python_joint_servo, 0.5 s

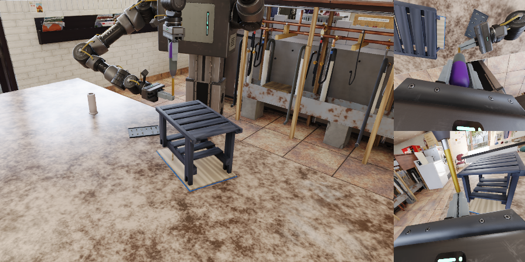R joints 46 43 -100 119 11 3 -138, 366 1 183, 17 98 -10, 99 -17 0, 2. L joints 124 3 -100 121 -65 24 -14, 370 12 362, 1 -1 -100, -71 -71 1, 33. Torso joints 783. Base. Camera 1478 517 624, -85 -30 -44, -35 94 3
right.servo_j([0.808, 0.747, -1.745, 2.082, 0.197, 0.055, -2.402])
right.gripper.move(0.002)
left.servo_j([2.164, 0.053, -1.739, 2.110, -1.131, 0.426, -0.250])
left.gripper.move(0.033)
torso.move(0.783)
base.move(0.000, 0.000, 0.000)

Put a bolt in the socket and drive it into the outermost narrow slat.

right.servo_j([0.807, 0.749, -1.743, 2.085, 0.201, 0.061, -2.401])
right.gripper.move(0.000)
left.servo_j([2.183, 0.052, -1.749, 2.108, -1.116, 0.443, -0.252])
left.gripper.move(0.000)
